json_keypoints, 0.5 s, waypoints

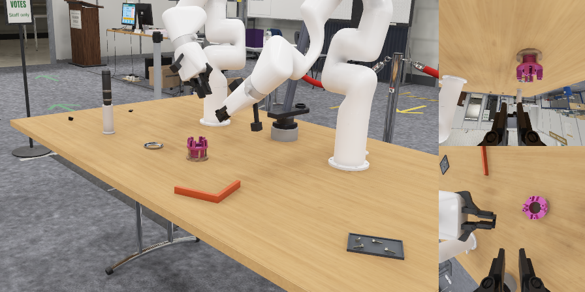R 349 -50 215, -7 52 -85, 25 -82 -52, 20. L 355 67 156, 7 -77 -64, 99 15 -7, 13. Camera 1348 1200 510, -62 -73 -29, -76 65 2
{"right": {"points": [358.1, -112.3, 316.6, 344.4, -33.6, 224.9, 354.5, -65.9, 204.3]}, "left": {"points": [345.9, 159.4, 232.4, 371.1, 69.7, 154.9, 338.3, 64.6, 157.3]}}

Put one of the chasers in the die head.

{"right": {"points": [323.7, -103.9, 304.0, 338.4, -19.0, 218.0, 338.1, -51.4, 195.2]}, "left": {"points": [344.8, 123.3, 231.0, 355.3, 25.2, 162.1, 335.3, 25.1, 162.1]}}
